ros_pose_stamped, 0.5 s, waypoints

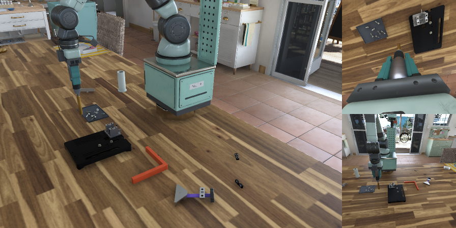R 426 -73 230, 0 0 -100, 10 99 0, 34. Camera 705 935 613, -51 -71 -47, -81 58 1
pose: {position: {x: 0.4259, y: -0.0728, z: 0.2295}, orientation: {x: -0.051, y: -0.999, z: 0.000, w: 0.001}}
gripper: {position: 0.0340}

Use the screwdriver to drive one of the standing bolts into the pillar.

pose: {position: {x: 0.4404, y: 0.0527, z: 0.2124}, orientation: {x: 0.093, y: -0.996, z: -0.001, w: 0.001}}
gripper: {position: 0.0000}
